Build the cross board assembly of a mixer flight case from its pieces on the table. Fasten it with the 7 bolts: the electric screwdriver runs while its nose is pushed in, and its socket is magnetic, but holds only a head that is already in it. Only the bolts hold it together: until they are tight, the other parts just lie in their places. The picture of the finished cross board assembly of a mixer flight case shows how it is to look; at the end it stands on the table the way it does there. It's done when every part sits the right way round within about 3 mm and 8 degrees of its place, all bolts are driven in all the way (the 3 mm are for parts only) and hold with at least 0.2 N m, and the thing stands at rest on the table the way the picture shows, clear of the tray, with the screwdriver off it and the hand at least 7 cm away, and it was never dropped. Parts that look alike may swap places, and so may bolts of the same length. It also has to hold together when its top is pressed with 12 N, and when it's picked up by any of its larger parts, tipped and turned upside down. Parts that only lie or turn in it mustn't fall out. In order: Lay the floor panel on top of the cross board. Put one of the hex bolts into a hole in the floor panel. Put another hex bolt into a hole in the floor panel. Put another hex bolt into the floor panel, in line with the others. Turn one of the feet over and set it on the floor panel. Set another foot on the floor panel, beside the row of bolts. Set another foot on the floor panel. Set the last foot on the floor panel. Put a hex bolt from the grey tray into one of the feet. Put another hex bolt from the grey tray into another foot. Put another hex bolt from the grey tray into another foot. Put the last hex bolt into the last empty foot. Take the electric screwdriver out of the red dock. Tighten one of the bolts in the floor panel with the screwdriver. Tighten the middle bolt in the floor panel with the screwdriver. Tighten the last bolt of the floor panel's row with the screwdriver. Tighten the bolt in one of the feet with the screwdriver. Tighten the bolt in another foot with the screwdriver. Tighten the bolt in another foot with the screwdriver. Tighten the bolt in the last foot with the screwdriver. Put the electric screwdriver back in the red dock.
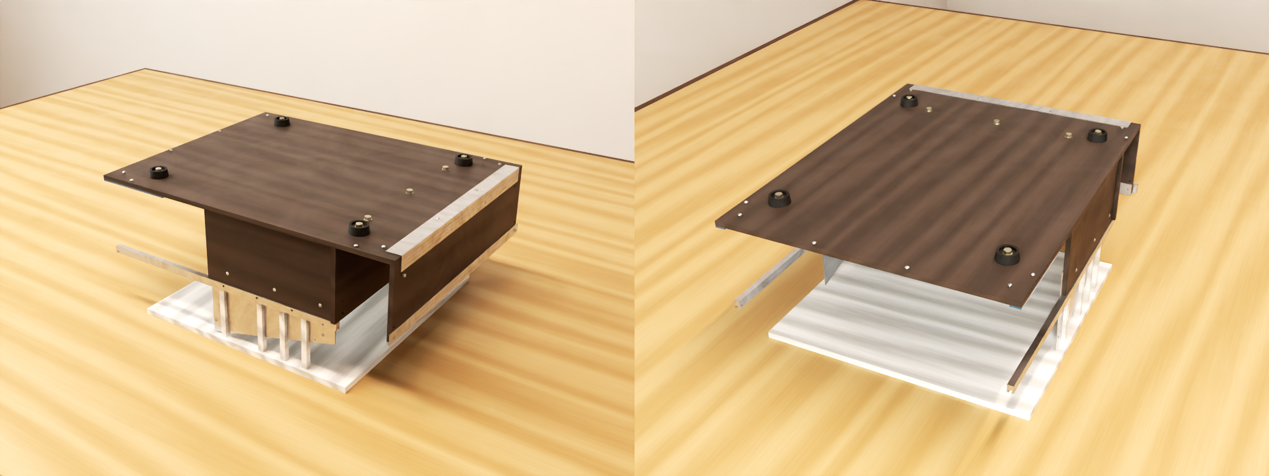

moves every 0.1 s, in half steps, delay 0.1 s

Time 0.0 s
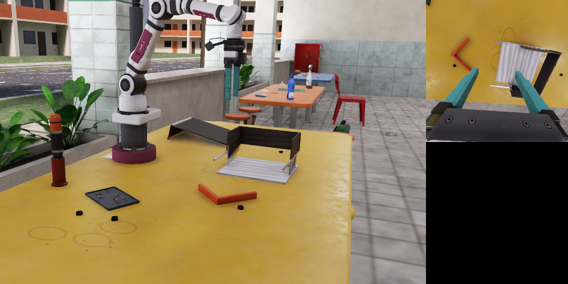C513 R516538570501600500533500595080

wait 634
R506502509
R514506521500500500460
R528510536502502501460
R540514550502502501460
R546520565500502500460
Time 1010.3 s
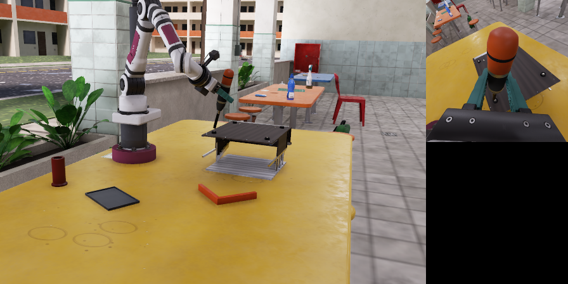C513 R513538586556548567563528428034

R474474501490502493500
R458476493492504494500
R439476484490506493500
R424482475492508494500
R413490469492508497500
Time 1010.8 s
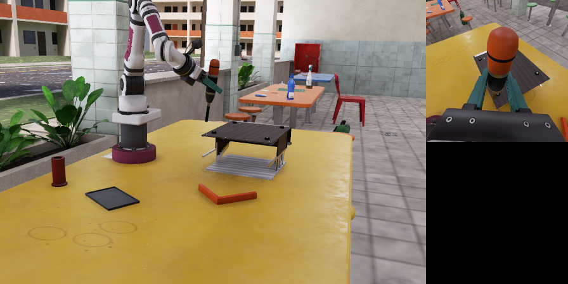C513 R499532583564550559560516422034

R411494465496510499500
R413494462497512500500
R412498461497512500500
R411504462497512500500
R409506461497512500500
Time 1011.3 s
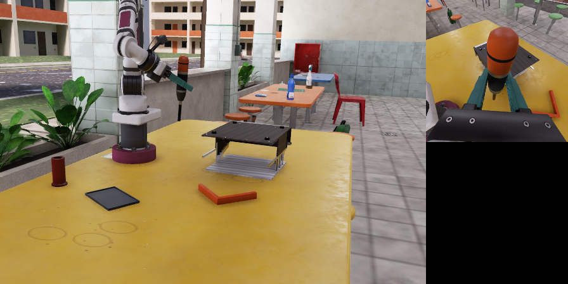C513 R478531574570551550551512415034

R406506461499512502500
R409504461499514502500
R411504462497514500500
R411504462497514500500
R411508462497514500500
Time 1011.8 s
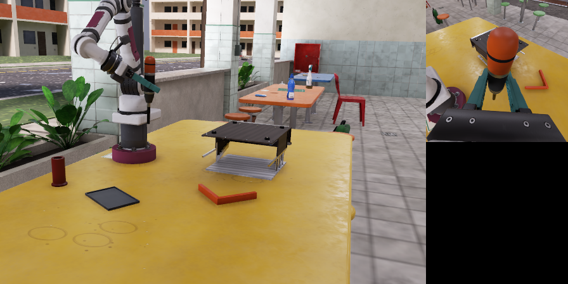C513 R453532564577551539540510409034

R408510463497514500500
R407512464497516500500
R407510464496516502500
R405510463496516502500
R405512463496516499500
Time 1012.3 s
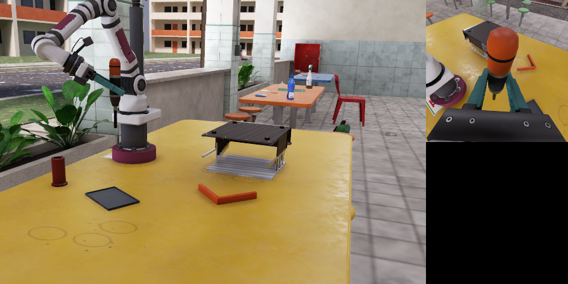C513 R429535554582552526526507404034

R405514466496516499500
R405514466496518499500
R404514467496518499500
R407524470496518499500
R412538473496516499500
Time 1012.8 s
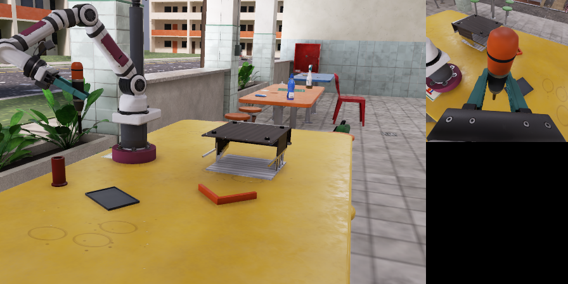C513 R403538545585551511511502401034

R427548480497514500500
R445554486497510500500
R469548491497506500500
R487538498
R497520500
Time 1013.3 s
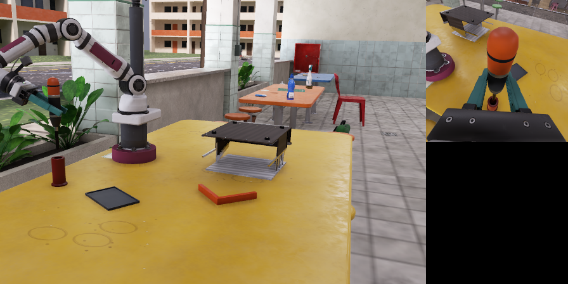C513 R389550541587550502502500400034

R499506502
hold
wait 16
R500506500
R499518502
R499530502
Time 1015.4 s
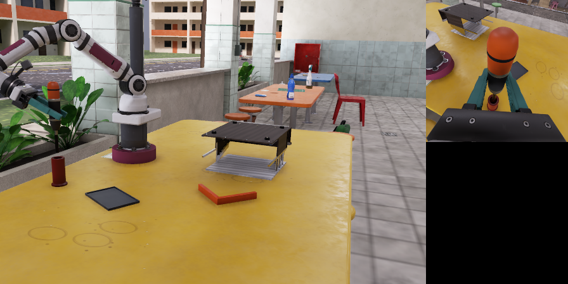C513 R389553541586550502502500400034

R500542500
R500550500
R497556500
R494558501
R497556500
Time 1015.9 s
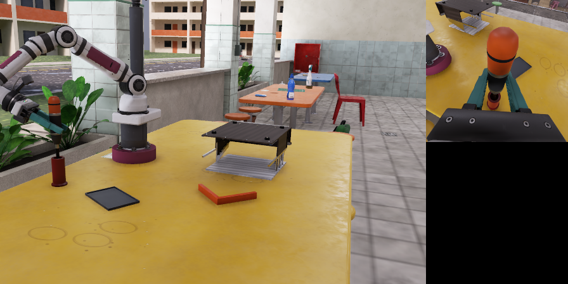C513 R388566541587550502502500400034

R500544500
R500528500
R499518502
R500514500
R498510499
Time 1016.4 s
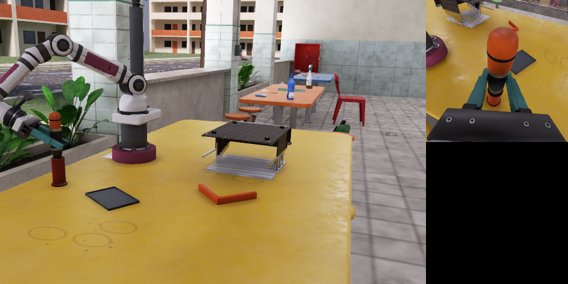C513 R388575542587550502502500400034

R497504500
hold
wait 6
R497502500500500503522
hold
hold
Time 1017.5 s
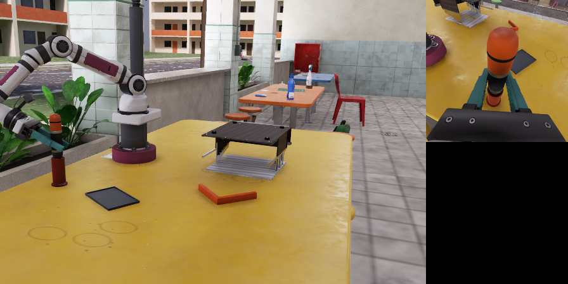C513 R388576541587550501502500400034

hold
hold
hold
R496498499
R487492498
R476484499
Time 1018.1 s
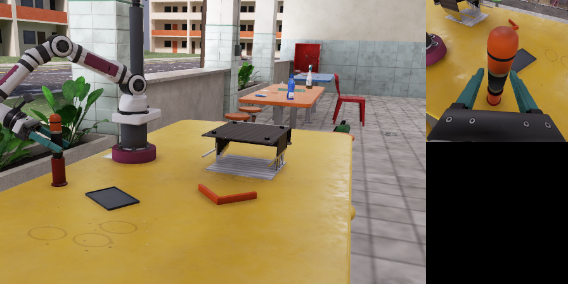C513 R388577541586551502502500400056

R462476501
R452472501
R450470500
R457476500
R471484498
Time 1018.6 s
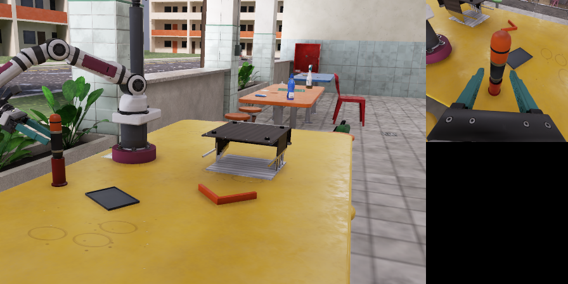C513 R377570541586551502502500400056

R485492496
R494498498
hold
hold
hold
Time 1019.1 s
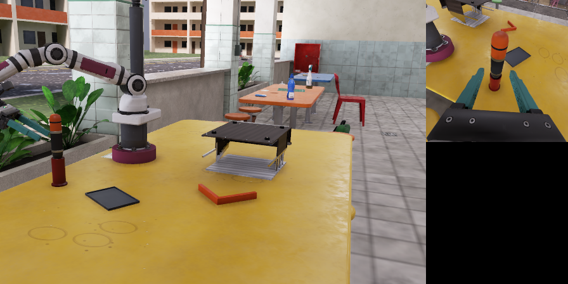C513 R373568541586551502502500400056

hold
hold
hold
hold
hold
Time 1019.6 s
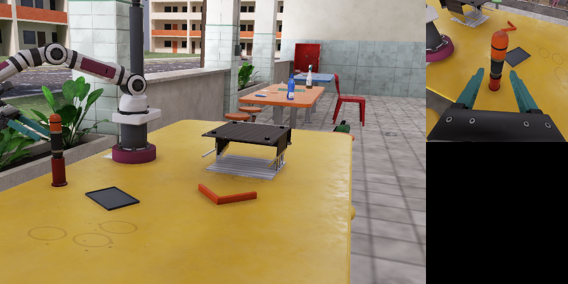C513 R373568541586551502502500400056

hold
hold
hold
hold
hold
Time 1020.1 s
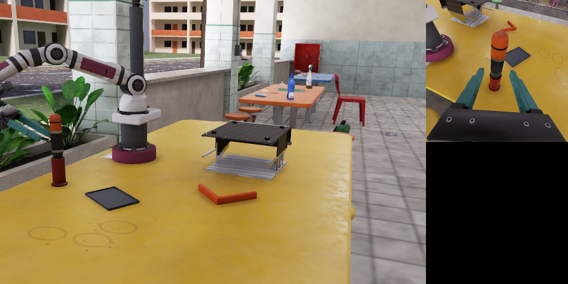C513 R373568541586551502502500400056

done
